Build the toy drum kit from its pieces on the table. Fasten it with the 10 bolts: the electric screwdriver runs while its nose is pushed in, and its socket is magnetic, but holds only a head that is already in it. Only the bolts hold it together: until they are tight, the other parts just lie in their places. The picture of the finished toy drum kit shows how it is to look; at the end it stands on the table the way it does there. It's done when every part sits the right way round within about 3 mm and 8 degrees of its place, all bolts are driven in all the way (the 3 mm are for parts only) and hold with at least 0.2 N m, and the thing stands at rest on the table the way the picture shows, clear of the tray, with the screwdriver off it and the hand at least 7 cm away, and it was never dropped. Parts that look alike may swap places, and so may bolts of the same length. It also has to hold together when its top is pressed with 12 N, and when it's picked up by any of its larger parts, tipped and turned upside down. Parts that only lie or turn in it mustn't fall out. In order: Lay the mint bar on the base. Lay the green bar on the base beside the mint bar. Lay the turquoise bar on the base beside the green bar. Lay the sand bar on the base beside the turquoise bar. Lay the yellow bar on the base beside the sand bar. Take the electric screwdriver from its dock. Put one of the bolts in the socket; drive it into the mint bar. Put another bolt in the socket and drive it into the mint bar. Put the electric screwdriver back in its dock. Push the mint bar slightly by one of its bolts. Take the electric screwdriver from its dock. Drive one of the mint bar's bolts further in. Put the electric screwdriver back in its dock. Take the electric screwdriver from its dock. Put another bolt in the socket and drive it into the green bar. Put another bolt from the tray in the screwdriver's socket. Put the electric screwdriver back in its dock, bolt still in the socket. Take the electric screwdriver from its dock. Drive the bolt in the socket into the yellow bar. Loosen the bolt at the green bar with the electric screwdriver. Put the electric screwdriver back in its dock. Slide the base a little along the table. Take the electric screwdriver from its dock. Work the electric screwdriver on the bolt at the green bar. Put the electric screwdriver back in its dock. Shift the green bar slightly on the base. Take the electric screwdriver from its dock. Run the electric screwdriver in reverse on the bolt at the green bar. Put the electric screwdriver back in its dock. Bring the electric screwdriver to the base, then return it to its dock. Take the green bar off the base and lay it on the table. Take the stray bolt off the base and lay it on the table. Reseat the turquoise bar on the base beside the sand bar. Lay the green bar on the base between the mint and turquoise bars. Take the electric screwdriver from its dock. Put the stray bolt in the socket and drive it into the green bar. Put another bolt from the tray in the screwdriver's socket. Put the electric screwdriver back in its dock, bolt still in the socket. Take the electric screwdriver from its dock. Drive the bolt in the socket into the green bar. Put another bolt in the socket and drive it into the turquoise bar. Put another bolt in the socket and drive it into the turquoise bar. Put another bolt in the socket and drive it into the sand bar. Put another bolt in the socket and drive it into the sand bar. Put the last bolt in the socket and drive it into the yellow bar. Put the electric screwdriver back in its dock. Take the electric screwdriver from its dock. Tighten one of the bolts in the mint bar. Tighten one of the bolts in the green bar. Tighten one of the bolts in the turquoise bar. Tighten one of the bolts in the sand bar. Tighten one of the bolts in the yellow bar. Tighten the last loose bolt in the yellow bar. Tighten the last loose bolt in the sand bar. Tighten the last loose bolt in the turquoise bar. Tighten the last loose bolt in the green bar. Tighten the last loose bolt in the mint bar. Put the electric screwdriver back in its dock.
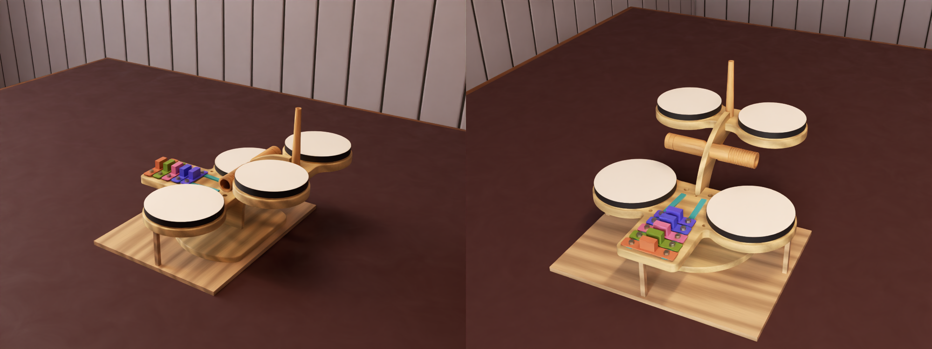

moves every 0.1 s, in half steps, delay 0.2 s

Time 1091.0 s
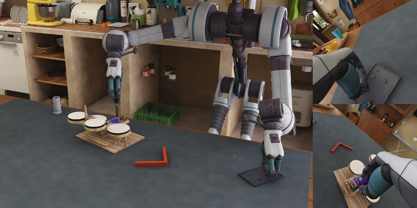C521 R452647659502600500489500401024t522535653i533578654m508582654e448612798 L605689550497600497496503600000t524455633i527428635m508446593e657689665

R500502504
R499502503
R498500501
R497500499
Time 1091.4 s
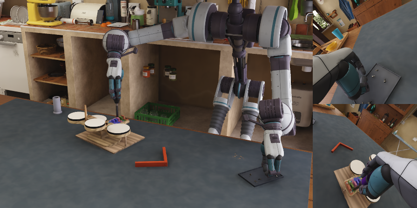C521 R452648660502600500489500401024t522535653i533578654m509582654e448611798 L605689550497600497496503600000t524455633i527428635m508446593e657689665

R499500498t501525492
R502500499i499494498
R504500500
R504500500
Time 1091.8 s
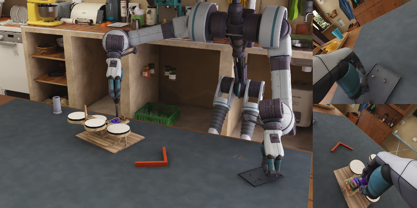C521 R452648659502600500489500401024t522535653i533578654m509582654e448612798 L605689550497600497496503600000t524455633i527428635m508446593e657689665

R503500501t501526491
R502500503
hold
R500498504i499493498
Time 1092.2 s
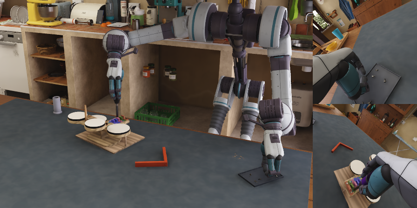C521 R453648659502600500489500401024t522535653i533578654m509582654e448612798 L605689550497600497496503600000t524455633i527428635m508446593e657689665

R498500504t501527491
hold
R498498501t501526491
hold
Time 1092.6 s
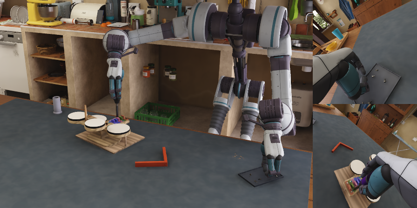C521 R453648660502600500489500401024t522535653i533578654m509582653e448611798 L605689550497600497496503600000t524455633i527428635m508446593e657689665

R499500498i499494498
hold
hold
hold
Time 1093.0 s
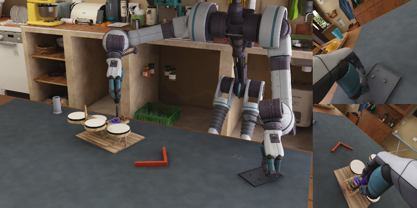C521 R452648659502600500489500401024t522535653i533578654m509582654e448612798 L605689550497600497496503600000t524455633i527428635m508446593e657689665

hold
Ri499493498
Rt501527491
hold
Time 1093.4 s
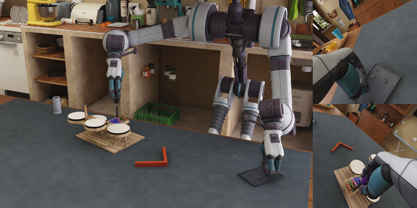C521 R452648659502600500489500401024t522535653i533578654m509582654e448612798 L605689550497600497496503600000t524455633i527428635m508446593e657689665

hold
hold
hold
Rt501526491
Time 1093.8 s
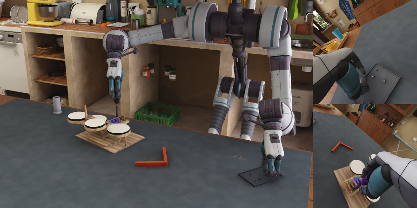C521 R452648659502600500489500401024t522536653i533578654m509582654e448612798 L605689550497600497496503600000t524455633i527428635m508446593e657689665

hold
R501498502
R501496502
R501494502500498500500t502526491
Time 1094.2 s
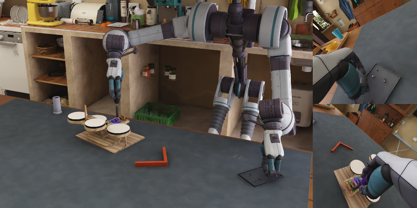C521 R452648660502600500489500401024t522535653i533578654m509582654e448612798 L605689550497600497496503600000t524455633i527428635m508446593e657689665

R501494502
R502494503
hold
hold
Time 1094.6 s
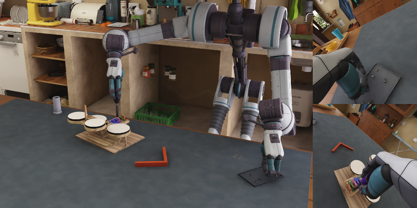C521 R453647660502600500490500401024t523535653i533578654m509582654e448611798 L605689550497600497496503600000t524455633i527428635m508446593e657689665

hold
hold
hold
hold
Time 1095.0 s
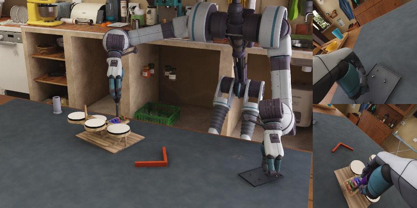C521 R453647660502600500490500401024t523536653i533578654m509582654e448611799 L605689550497600497496503600000t524455633i527428635m508446593e657689665

hold
hold
hold
hold
hold
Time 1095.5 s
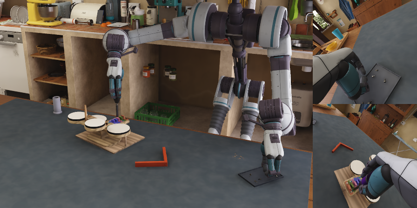C521 R453647660502600500490500401024t523536653i533578654m509582654e448611799 L605689550497600497496503600000t524455633i527428635m508446593e657689665

Rt500527491
R501498502
hold
R504500502i499494498
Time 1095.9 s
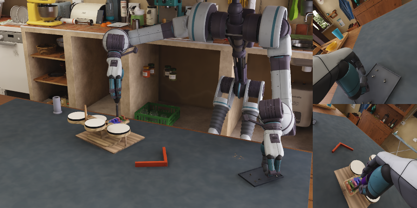C521 R453647660502600500490500401024t523536653i533578654m509582654e448611799 L605689550497600497496503600000t524455633i527428635m508446593e657689665

Rt500526491
R501500502
R500500500
R502500499
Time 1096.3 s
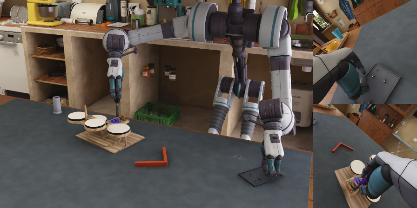C521 R453647660502600499490500401024t523536653i533578654m509582653e448611799 L605689550497600497496503600000t524455633i527428635m508446593e657689665

R503500501t501527491
R504500502
R503500505
R500500504
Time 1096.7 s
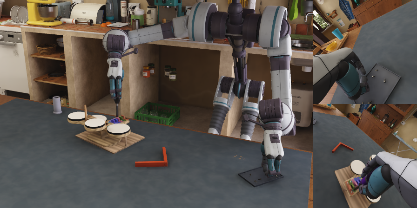C521 R453648660502600499490500401024t523536653i533578654m509582653e448611799 L605689550497600497496503600000t524455633i527428635m508446593e657689665

R498500504
R497500502
R497500502
R497500499
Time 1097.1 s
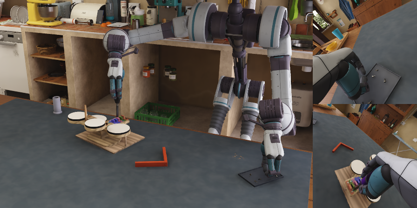C521 R453648660502600499490500401024t523535653i533578654m509582653e448610799 L605689550497600497496503600000t524455633i527428635m508446593e657689665

R499500498
R501500497
hold
R502500499
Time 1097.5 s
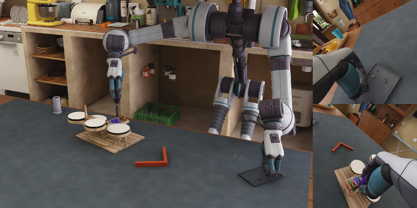C521 R453648660502600499490500401024t523536653i533578654m509582653e448611799 L605689550497600497496503600000t524455633i527428635m508446593e657689665

R503500501
hold
Rt500527490
R501500502
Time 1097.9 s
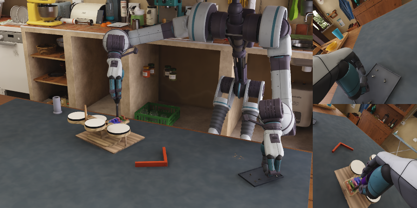C521 R453648660502600500490500401024t523536653i533578654m509582653e448611799 L605689550497600497496503600000t524455633i527428635m508446593e657689665

hold
Rt500528490
Ri498493498m499483494
hold
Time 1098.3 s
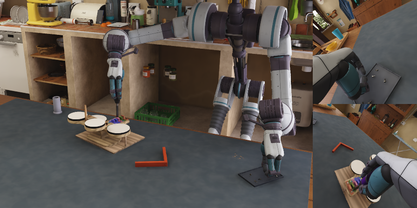C521 R453648660502600499490500401024t523536653i533578654m509582653e448611799 L605689550497600497496503600000t524455633i527428635m508446593e657689665

hold
hold
hold
hold
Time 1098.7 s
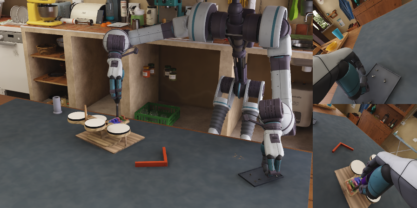C521 R453648660502600499490500401024t523536653i533578654m509582653e448611799 L605689550497600497496503600000t524455633i527428635m508446593e657689665

hold
hold
hold
hold
R500496500
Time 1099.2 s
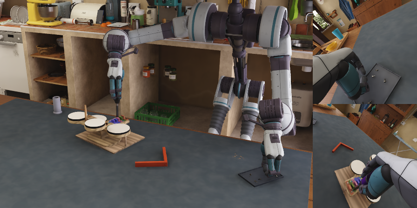C521 R453648660502600499490500401024t523536653i533578654m509582653e448611799 L605689550497600497496503600000t524455633i527428635m508446593e657689665

R500494500501502497500
R501494502
R503496505
hold
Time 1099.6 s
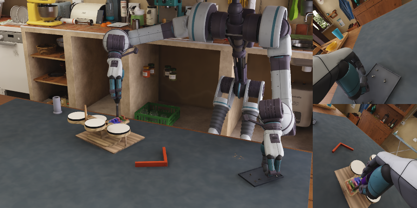C521 R453647660503600499489500401024t523536653i533578654m509582654e448611799 L605689550497600497496503600000t524455633i527428635m508446593e657689665

Rt500528490
hold
R501498502
hold
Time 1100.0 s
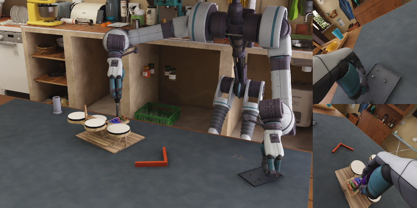C521 R453647660503600499489499401024t522536653i533578654m509583653e448610799 L605689550497600497496503600000t524455633i527428635m508446593e657689665

hold
hold
hold
hold
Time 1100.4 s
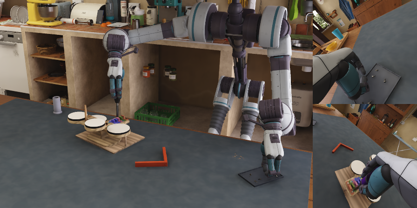C521 R453647660503600499489499401024t522536653i533578654m509583653e448610799 L605689550497600497496503600000t524455633i527428635m508446593e657689665

hold
hold
hold
hold
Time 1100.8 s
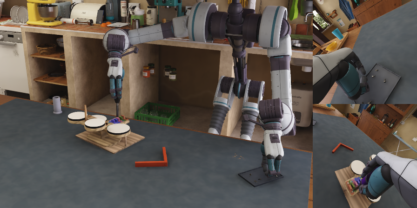C521 R453647660503600499489499401024t522536653i533578654m509583654e448610799 L605689550497600497496503600000t524455633i527428635m508446593e657689665

R501498502
R504498502t499528490i499493499
R504500502
R504500502
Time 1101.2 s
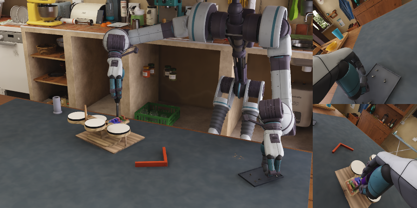C521 R454647660503600499489499401024t522536653i533578654m509583654e448610800 L605689550497600497496503600000t524455633i527428635m508446593e657689665

R502500503t500526491i499494498m500484494
R500500504t500525491i500495498
R498500504t500524492m500485495
Rt500525492
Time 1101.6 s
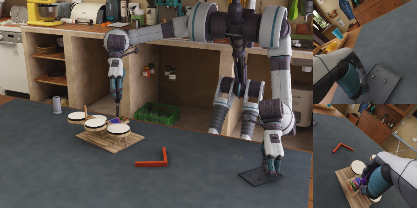C521 R454648661503600499489499401024t521536653i533578654m509583653e448610800 L605689550497600497496503600000t524455633i527428635m508446593e657689665

R498500501
R499500498t501526491
R501500497
hold
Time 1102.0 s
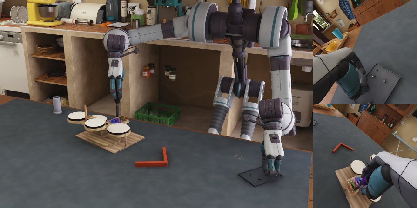C521 R454648661503600499489499401024t521535653i533578654m510583654e448610800 L605689550497600497496503600000t524455633i527428635m508446593e657689665

R504500500m499484494
hold
R504500502
R502500503t502527491
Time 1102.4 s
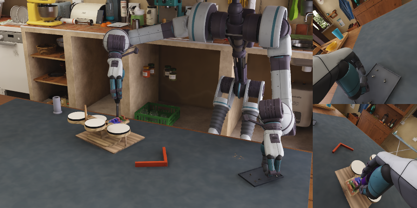C521 R454648660503600499489499401024t521536653i534578654m509583653e448611799 L605689550497600497496503600000t524455633i527428635m508446593e657689665

R500498504
R500498504
R499500503
R498500501
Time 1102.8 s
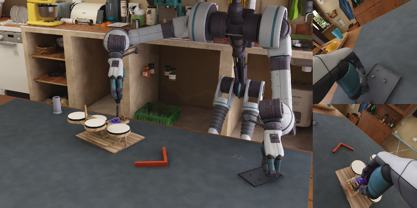C521 R454648661503600499489499401024t522536653i534578654m509583653e448610800 L605689550497600497496503600000t524455633i527428635m508446593e657689665

Ri498495499
hold
hold
hold
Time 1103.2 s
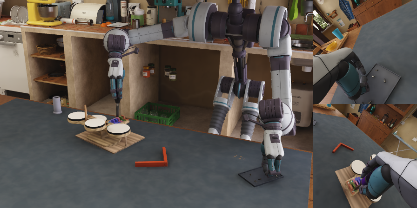C521 R454648661503600499489499401024t522536653i533578654m509583653e448610800 L605689550497600497496503600000t524455633i527428635m508446593e657689665

Re497492499
Rt502527491
hold
hold
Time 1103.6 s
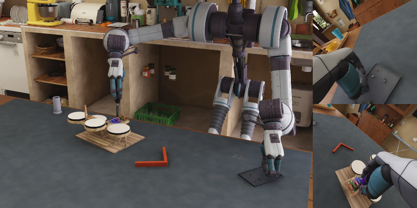C521 R454648661503600499489499401024t522536653i533578654m509583653e448609800 L605689550497600497496503600000t524455633i527428635m508446593e657689665

hold
hold
Rt501526491
hold
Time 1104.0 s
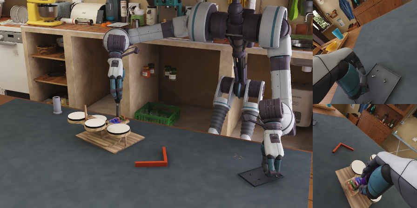C521 R454648661503600499489499401024t522536653i533578654m509583653e448609800 L605689550497600497496503600000t524455633i527428635m508446593e657689665

Rm499485495
R499496503503498501500
R499494503
R502496503503500501500
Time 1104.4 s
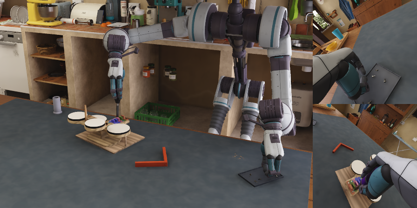C521 R454647661503600499490500401024t522536653i533578654m509583653e448608800 L605689550497600497496503600000t524455633i527428635m508446593e657689665

hold
R503498505
hold
hold
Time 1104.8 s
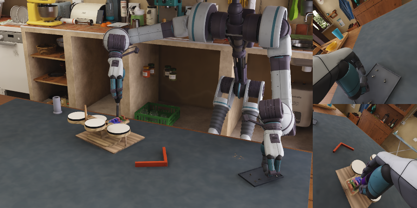C521 R454647661502600500490500401024t522536653i533578654m509583653e448608800 L605689550497600497496503600000t524455633i527428635m508446593e657689665

hold
hold
hold
hold
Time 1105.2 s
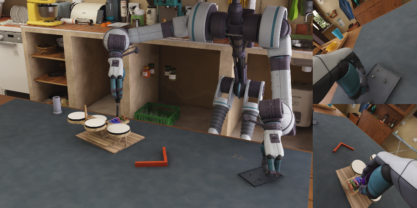C521 R454647661502600500490500401024t522536653i533578654m509583653e448608800 L605689550497600497496503600000t524455633i527428635m508446593e657689665

hold
hold
hold
Rt500526491
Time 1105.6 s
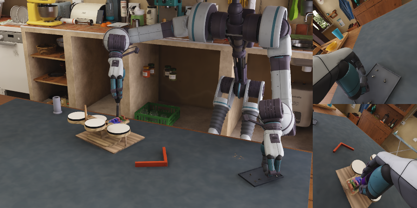C521 R454647661502600500490500401024t522536653i533578654m509583653e448608801 L605689550497600497496503600000t524455633i527428635m508446593e657689665

hold
hold
hold
R502498503
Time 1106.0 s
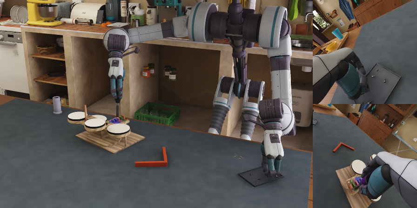C521 R454647661502600500490500401024t522536653i533578654m509583653e448608801 L605689550497600497496503600000t524455633i527428635m508446593e657689665

hold
hold
hold
R500500500
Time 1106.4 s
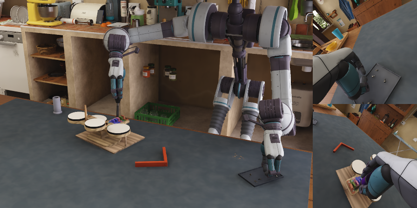C521 R454647661502600500490500401024t522536653i533578654m509583653e448607801 L605689550497600497496503600000t524455633i527428635m508446593e657689665

hold
R502498499
R503498501
R504498502
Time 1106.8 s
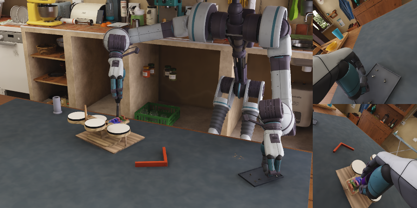C521 R454648661502600500490500401024t522536653i533578654m509583653e448608800 L605689550497600497496503600000t524455633i527428635m508446593e657689665

R505500504
R504500507
R500500507
R497500507
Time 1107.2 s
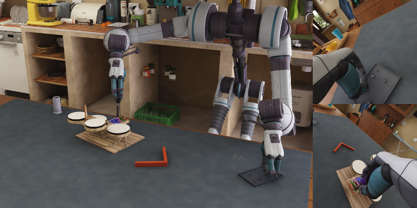C521 R455648661502600500490500401024t522536653i533578654m509583653e448608801 L605689550497600497496503600000t524455633i527428635m508446593e657689665

R495500503
hold
R497500499
hold
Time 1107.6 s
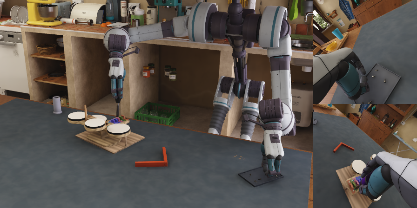C521 R454648662502600499490500401024t522536653i533578654m509583653e448607801 L605689550497600497496503600000t524455633i527428635m508446593e657689665

R500500500
R503500501
hold
hold
